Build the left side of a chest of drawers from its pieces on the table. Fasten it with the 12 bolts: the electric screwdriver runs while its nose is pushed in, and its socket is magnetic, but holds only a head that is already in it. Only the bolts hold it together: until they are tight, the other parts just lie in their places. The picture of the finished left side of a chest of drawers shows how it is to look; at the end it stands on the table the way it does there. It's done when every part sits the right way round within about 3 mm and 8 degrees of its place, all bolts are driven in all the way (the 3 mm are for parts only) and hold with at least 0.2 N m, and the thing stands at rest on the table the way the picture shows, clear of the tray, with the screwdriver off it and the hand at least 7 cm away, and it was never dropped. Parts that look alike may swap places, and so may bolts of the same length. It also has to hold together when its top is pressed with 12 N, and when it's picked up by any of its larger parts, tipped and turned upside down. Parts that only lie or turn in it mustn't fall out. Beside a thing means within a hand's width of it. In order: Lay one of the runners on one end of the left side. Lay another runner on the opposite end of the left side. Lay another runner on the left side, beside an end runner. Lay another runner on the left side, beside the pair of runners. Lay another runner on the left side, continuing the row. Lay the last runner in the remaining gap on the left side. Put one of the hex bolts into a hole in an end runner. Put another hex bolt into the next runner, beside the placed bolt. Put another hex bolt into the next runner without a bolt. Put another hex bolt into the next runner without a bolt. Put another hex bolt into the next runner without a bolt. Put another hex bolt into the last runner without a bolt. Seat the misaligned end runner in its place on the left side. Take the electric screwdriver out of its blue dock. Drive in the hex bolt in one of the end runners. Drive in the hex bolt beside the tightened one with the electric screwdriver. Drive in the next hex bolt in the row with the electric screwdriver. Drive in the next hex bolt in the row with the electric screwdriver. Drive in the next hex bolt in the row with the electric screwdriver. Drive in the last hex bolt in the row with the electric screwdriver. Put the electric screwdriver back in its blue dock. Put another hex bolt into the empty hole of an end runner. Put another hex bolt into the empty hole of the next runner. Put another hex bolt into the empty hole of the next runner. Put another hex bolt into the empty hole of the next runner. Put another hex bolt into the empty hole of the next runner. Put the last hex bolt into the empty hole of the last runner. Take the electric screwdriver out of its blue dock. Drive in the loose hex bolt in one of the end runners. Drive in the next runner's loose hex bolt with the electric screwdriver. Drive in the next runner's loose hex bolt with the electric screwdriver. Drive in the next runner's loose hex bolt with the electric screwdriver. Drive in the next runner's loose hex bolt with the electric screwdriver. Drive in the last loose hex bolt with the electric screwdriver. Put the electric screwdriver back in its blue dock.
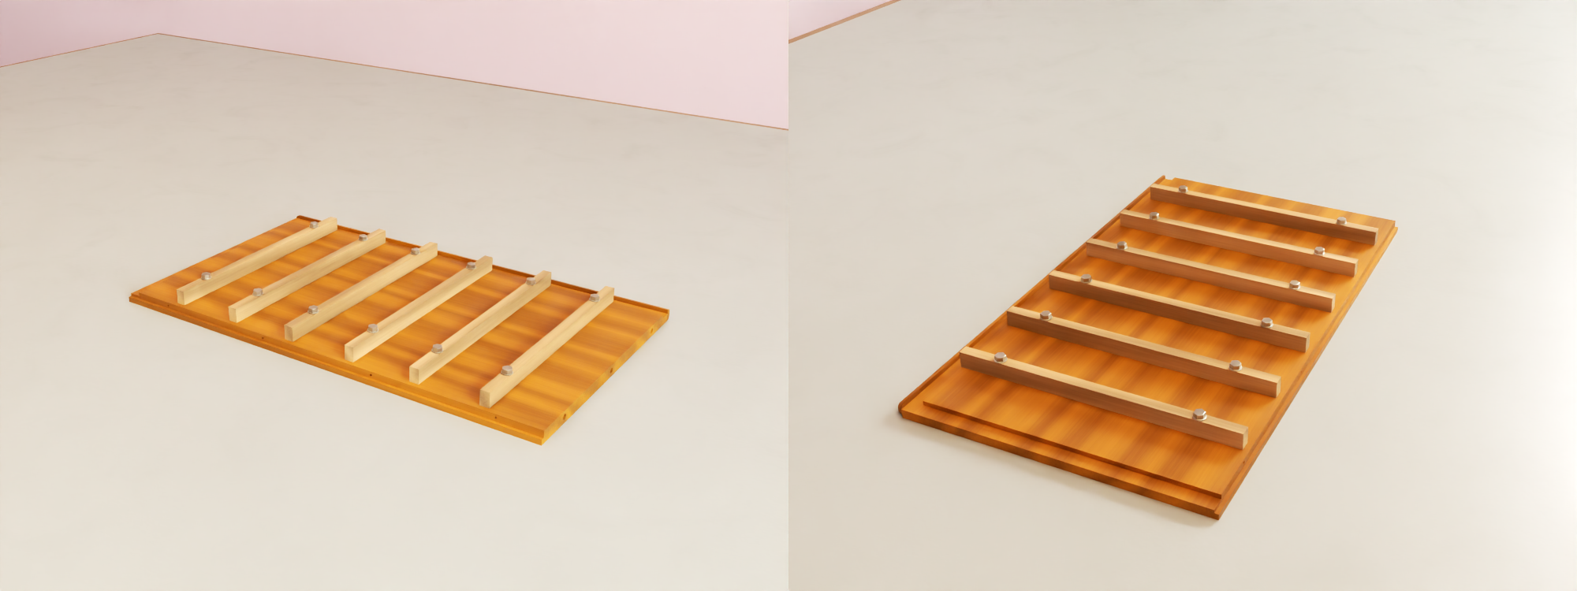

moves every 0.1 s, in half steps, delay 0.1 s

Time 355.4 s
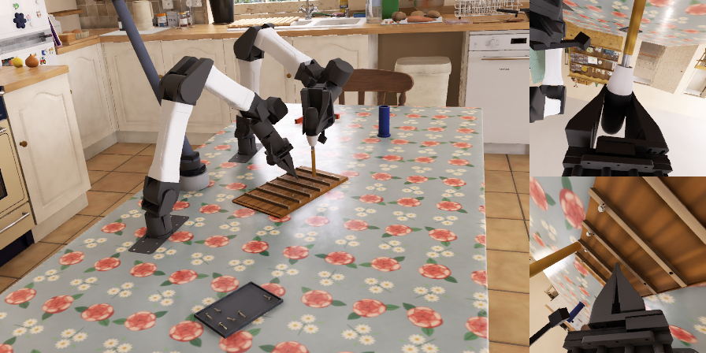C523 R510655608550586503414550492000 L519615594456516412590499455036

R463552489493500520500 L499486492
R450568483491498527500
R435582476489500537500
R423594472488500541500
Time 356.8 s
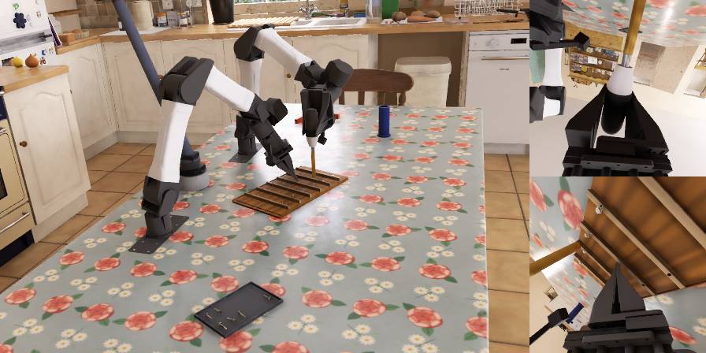C523 R510655608550586503414550492000 L519616594456516412590500455036

hold
hold
hold
hold
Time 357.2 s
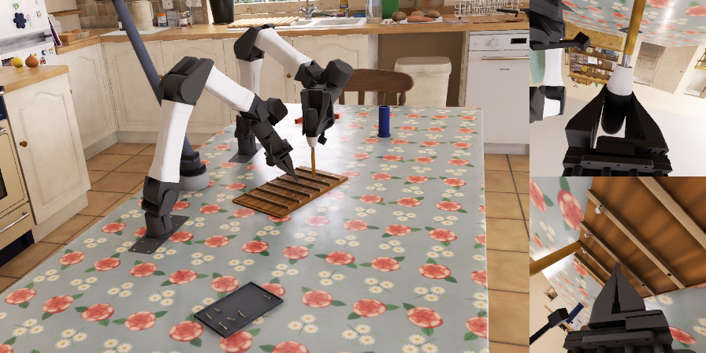C523 R510655608550586503414550492000 L519616594456516412590500455036

L498486490
L498488490
L497492488
L497492488
L497494486
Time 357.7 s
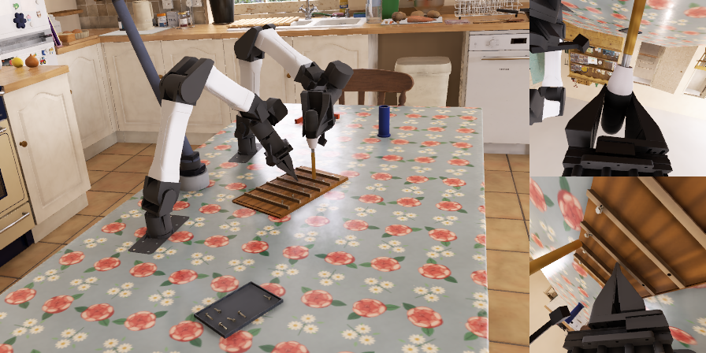C523 R510655608550586503414550492000 L519617593456516412590500455036

L497494488
L497494488
L499492487
L499490487
